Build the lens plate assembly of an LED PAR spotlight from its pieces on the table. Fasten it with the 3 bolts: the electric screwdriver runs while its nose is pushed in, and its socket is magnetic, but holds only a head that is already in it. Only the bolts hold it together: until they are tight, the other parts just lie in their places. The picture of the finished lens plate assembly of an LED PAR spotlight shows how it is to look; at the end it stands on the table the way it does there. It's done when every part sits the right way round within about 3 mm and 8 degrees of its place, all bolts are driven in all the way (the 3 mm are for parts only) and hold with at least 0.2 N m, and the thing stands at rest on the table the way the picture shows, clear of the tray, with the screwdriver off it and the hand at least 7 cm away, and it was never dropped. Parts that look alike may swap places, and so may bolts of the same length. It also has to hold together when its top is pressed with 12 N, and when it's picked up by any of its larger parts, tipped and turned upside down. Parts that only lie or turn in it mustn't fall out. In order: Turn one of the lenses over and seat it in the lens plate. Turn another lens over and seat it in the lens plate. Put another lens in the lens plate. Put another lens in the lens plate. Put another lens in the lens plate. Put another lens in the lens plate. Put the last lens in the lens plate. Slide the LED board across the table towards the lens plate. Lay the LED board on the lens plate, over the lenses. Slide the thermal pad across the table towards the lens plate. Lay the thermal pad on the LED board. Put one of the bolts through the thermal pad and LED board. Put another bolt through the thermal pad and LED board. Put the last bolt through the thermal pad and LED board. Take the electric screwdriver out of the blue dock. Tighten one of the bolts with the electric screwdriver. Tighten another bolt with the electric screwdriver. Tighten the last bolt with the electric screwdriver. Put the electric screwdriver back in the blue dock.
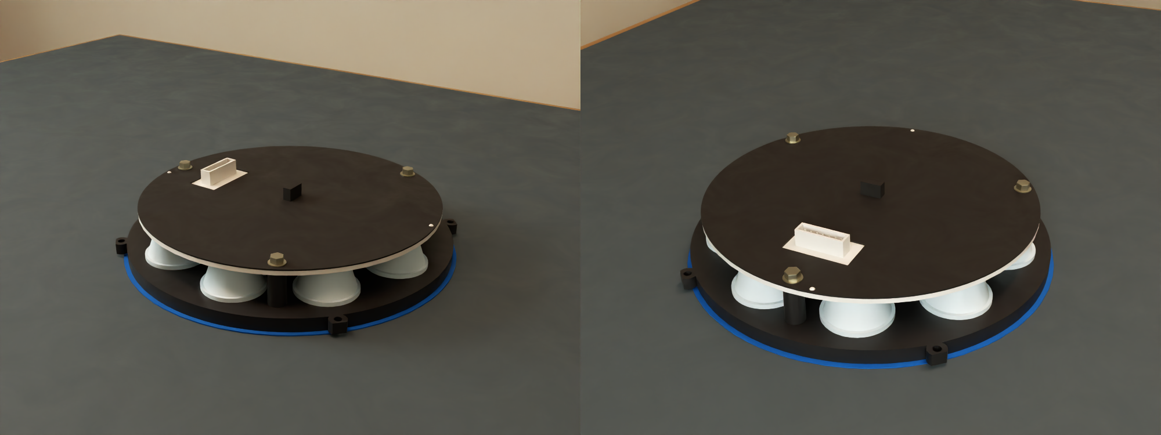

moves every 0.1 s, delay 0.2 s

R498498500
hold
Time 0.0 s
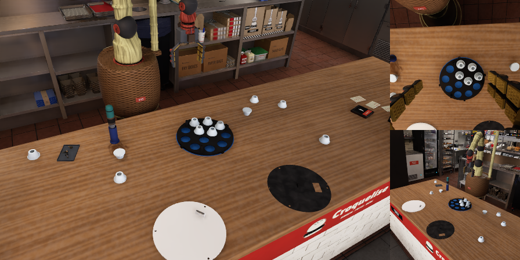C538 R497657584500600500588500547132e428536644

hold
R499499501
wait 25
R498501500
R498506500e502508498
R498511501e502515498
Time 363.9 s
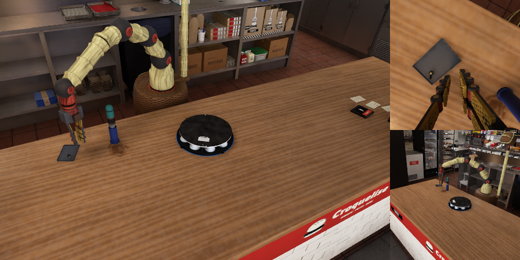C538 R371730524500600499555501583020e416626613

hold
hold
hold
hold
hold
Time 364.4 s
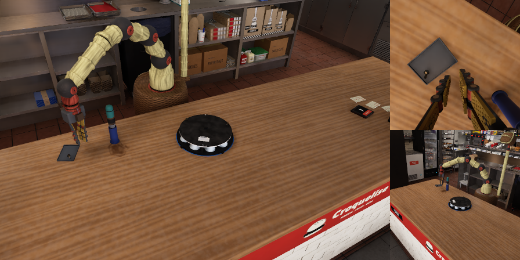C538 R372731525501600500553500585020e417625613

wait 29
R501496501
R501492501
R499489498499503500500
R495489494499507499500
R489495488498513497500
R482502482497519496500
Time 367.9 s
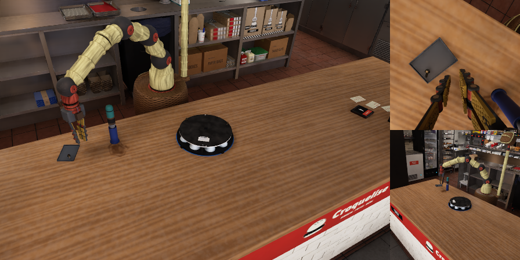C538 R371728524501600499556501583020e416625613

R479511479496523496500
R479515477495524496500
R485514482496519497500
R490509489497513498500
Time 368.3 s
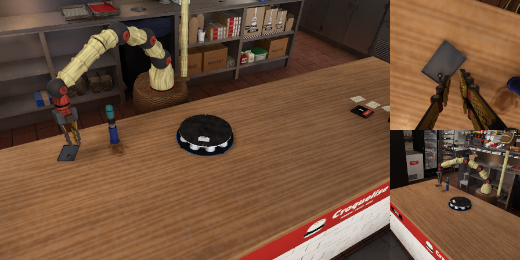C538 R363731516505600494577500564020e409635608

R496503495497507500500
hold
hold
hold
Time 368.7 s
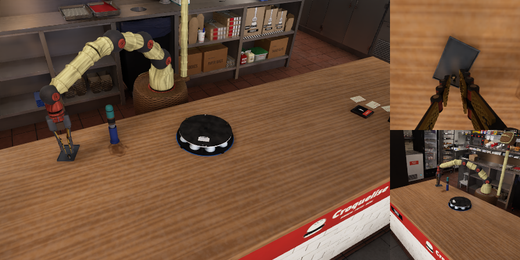C538 R359735511506599490586500550020e407638607

hold
hold
hold
hold
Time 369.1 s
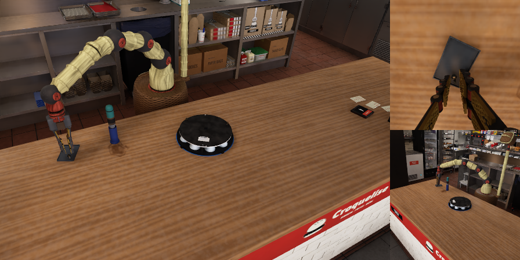C538 R359735511506599489586501550020e407638607

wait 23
R500497502
R500493502
R501490503500499500500
R504486505501496500500
R509486511502490501500
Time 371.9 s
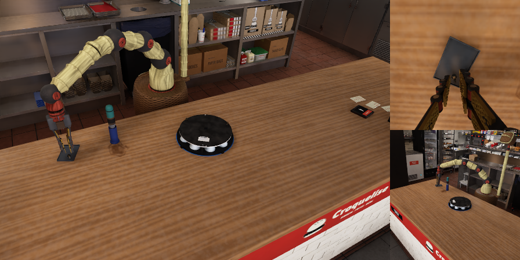C538 R359733511506599489586501551020e407637607

R515488518503483503500
R519493524504478504500
R520498527505476504500
R518502525504478504500
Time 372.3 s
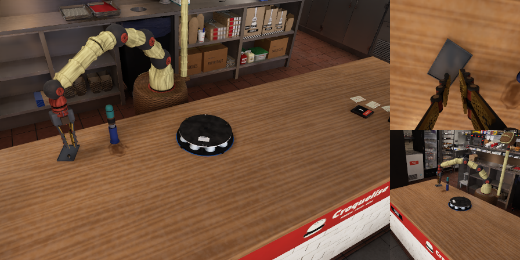C538 R365729518504600494573501569020e412630611

R513502519503484503500
R509501512502491502500
R504499506
R502499502501499500500
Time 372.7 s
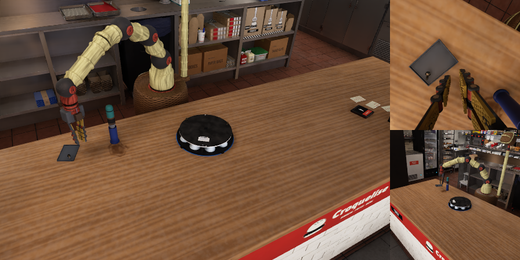C538 R371730525500600499554501584020e417625614

R500498501
hold
hold
hold
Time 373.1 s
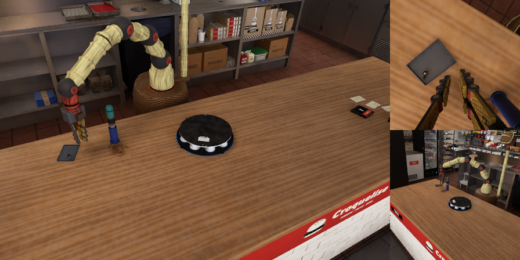C538 R371731526500600500553500585020e417625614

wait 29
R500497501
R500493501
R499490499499502500500
R496488496499505499500
R491493489498510497500
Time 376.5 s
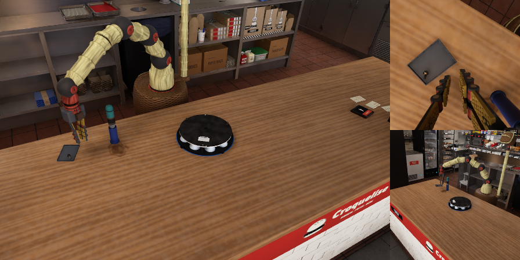C538 R371729525500600500554500584020e417624614

R484501480497516496500
R480510475496520496500
R479515474495521496500
R484513479495518496500
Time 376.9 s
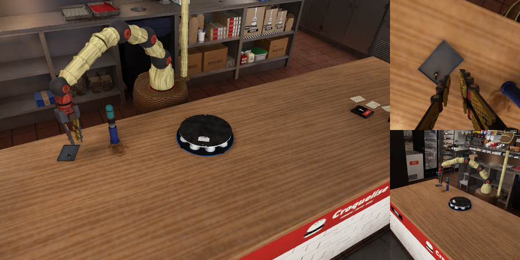C538 R365730518505600496571500571020e411632609

R489508487496512498500
R494502494498507499500
R498499498
hold
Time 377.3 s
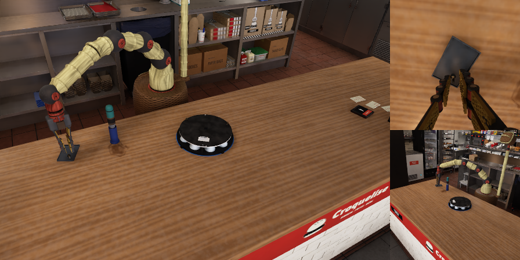C538 R359734511507599490583499556020e407639606

hold
hold
hold
hold
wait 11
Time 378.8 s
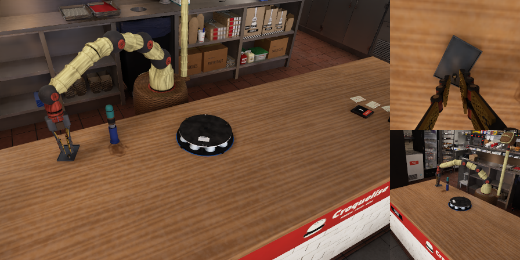C538 R359734511507599490583500555020e406639606

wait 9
R500497502
R501494501
R502490502499499501500
R505486505500497501500
R509485511502492502500
R514488518503486503500
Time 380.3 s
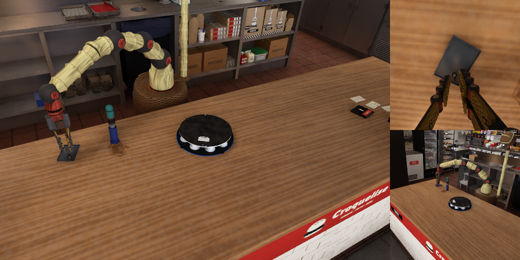C538 R360732511507599490582500557020e407637607

R519494525504481504500
R520498528504479504500
R518500526504481504500
R513502519503486503500
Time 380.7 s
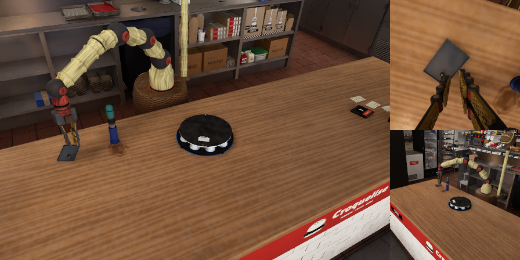C538 R367729520503600496565501576020e413629611

R508501512502491502500
R504500506
hold
hold
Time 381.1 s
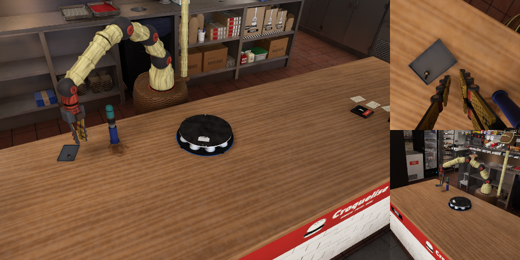C538 R371730525500600499553501585020e417625614

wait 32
R500496502
R500493502
R498490499500501500500
R495489495499504499500
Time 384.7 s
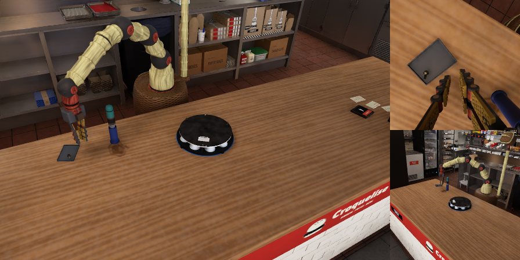C538 R371730525500600500554500584020e417625614

R490493489498510497500
R484500481497516496500
R480509478496519496500
R479515477496520496500
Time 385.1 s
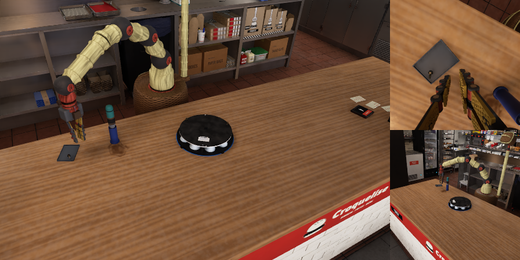C538 R368727522503600497562500579020e413629611

R483514481496517496500
R488511488496512498500
R494505494497506499500
hold
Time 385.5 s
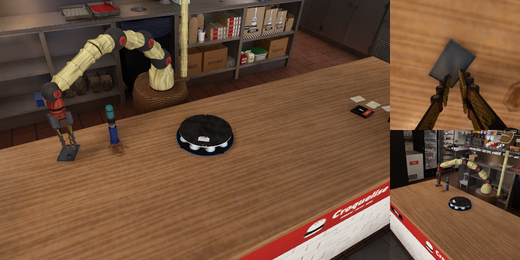C538 R360734513507599492580499560020e407638607

hold
hold
hold
hold
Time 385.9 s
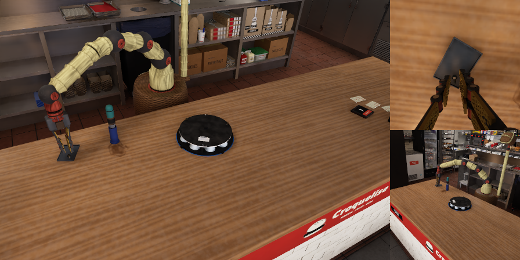C538 R359735512507599490582500557020e406639606

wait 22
R501496501
R501493501
R503489503500499501500
R505486506501496501500
R511486513502490502500
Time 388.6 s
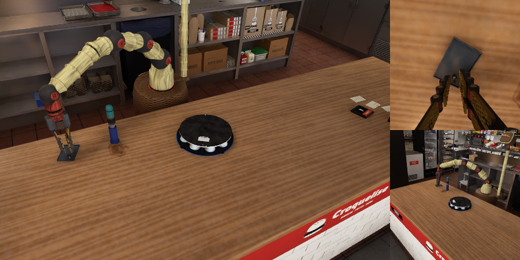C538 R359733511507599490582500557020e407638607

R516488521503484503500
R520493526504481504500
R520498527504480505500
R517503523504483504500
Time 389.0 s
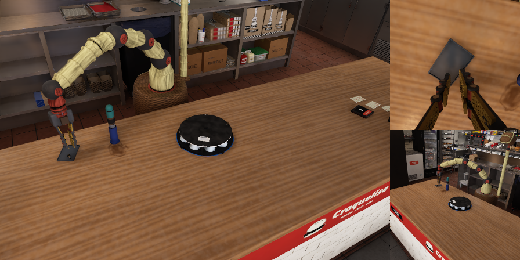C538 R364729517505600494571501571020e412630611

R512502515503488503500
R506501508502494502500
hold
hold
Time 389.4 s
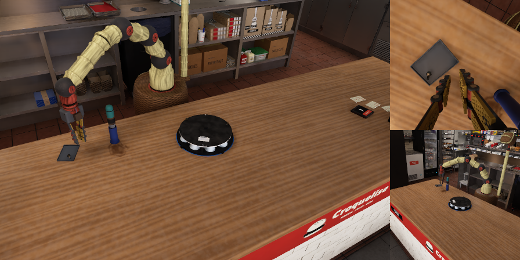C538 R371730525500600499554501584020e417625614

hold
hold
hold
hold
hold
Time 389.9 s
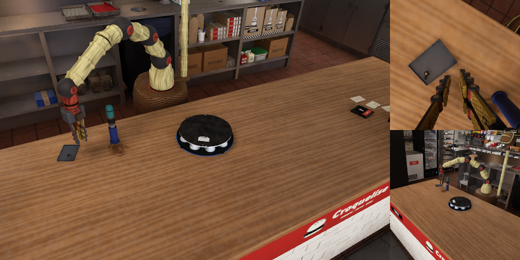C538 R371730525500600500554500584020e417625614

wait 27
R500496502
R501493502
R500490500500501499500
R497490496499504499500
R492494490498509498500
R485501482497516497500
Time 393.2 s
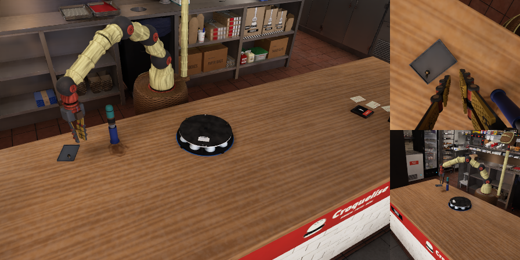C538 R371728524501600499556500583020e416625614

R481508477496520495500
R479515476496522495500
R481514479495520496500
R488510486496514498500
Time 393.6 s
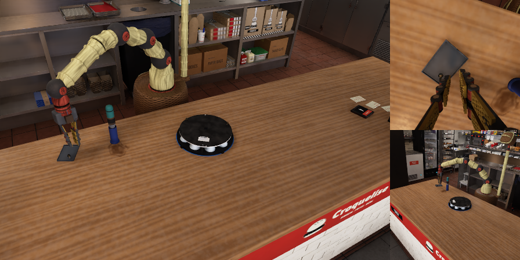C538 R363731515506600494576499565020e409634608

R494504492497508499500
hold
hold
hold
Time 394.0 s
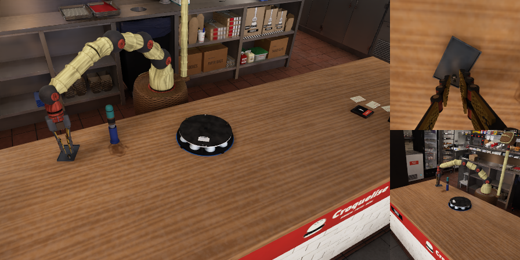C538 R359735511507599490584500554020e406639606

hold
hold
R500498501
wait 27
R501496501
R501493501
R503488504500498501500
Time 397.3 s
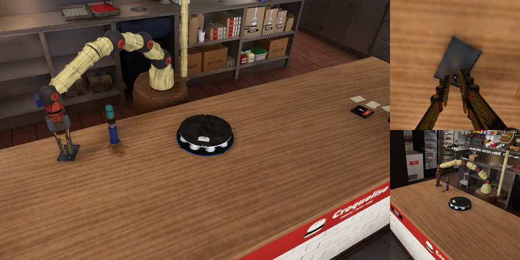C538 R359735511507599490584500554020e406639606

R506484508501495501500
R511484514502490502500
R516489521503484503500
R521494525504479504500
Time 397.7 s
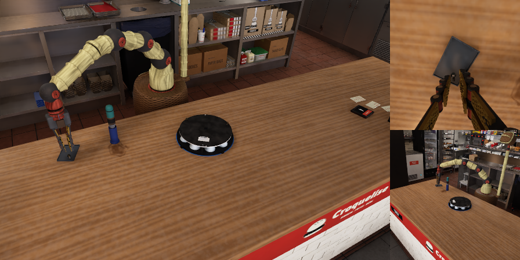C538 R361730513506599491581500558020e409635608

R522498526505478505500
R519502521504481504500
R513503515503487503500
R506502509502493501500
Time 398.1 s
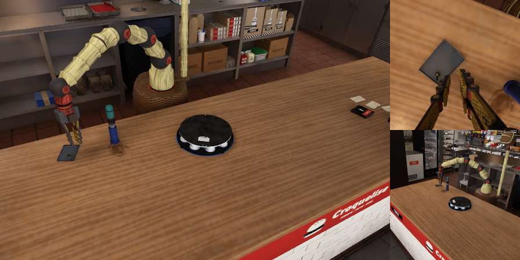C538 R370729522502600498561501579020e416626613

R503499504
hold
hold
hold
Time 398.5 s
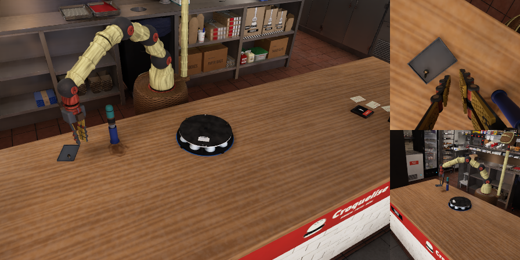C538 R372730525500600500553500585020e417625613

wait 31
R500495501
R499492501
R497490498499504500500
R493491493498508499500
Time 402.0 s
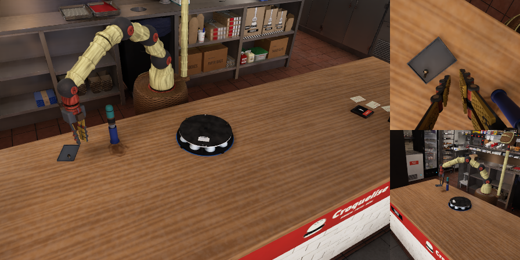C538 R372730525501600500553500585020e417625614

R487497484497515497500
R482505477496521496500
R479514475496523495500
R480516476495522496500
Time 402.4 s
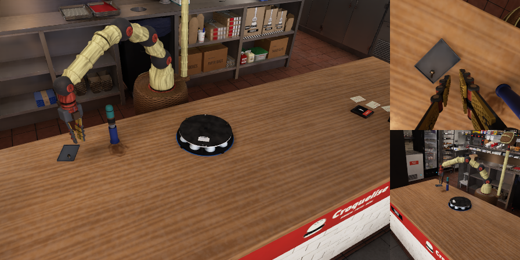C538 R368728520503600497566501575020e413630610

R485512483496517497500
R491506490497511499500
R496501496498505500500
hold
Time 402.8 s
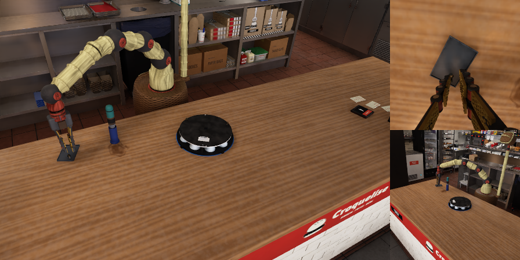C538 R360734511507599491584499554020e407639606

hold
hold
hold
hold
hold
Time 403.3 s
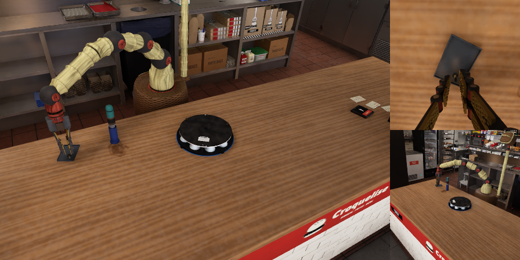C538 R359735510506599489586500551020e407639606

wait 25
R501496501
R501492502
R502488505500498500500
R504485509501494501500
R510485516502488502500
R516488523503481503500
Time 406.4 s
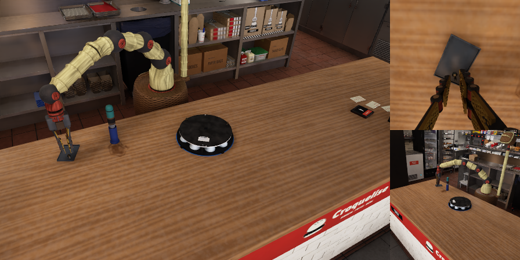C538 R360732511506599490585500553020e408637607

R519493528504478504500
R519497528505477505500
R516501523504481504500
R512502515503487503500
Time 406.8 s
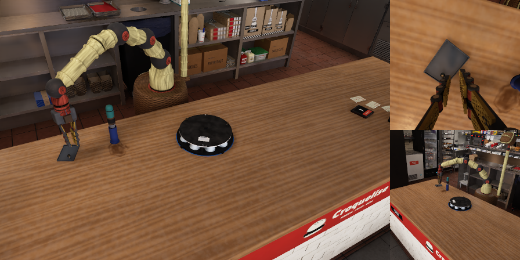C538 R367729520503600496567501574020e414627612

R506501508502493501500
R503499503501497500500
R501499502
hold
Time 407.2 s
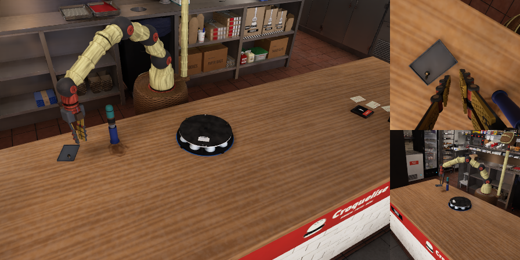C538 R371730525500600500553500585020e417625614

hold
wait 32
R501495501
R501492501
R499489498499503500500
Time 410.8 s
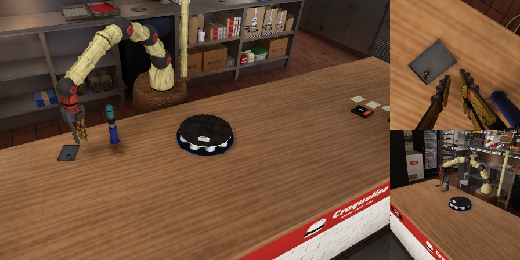C538 R371730525500600500553500585020e417625614

R495490493499507499500
R488496485498513497500
R481504478496519496500
R479512476495522495500
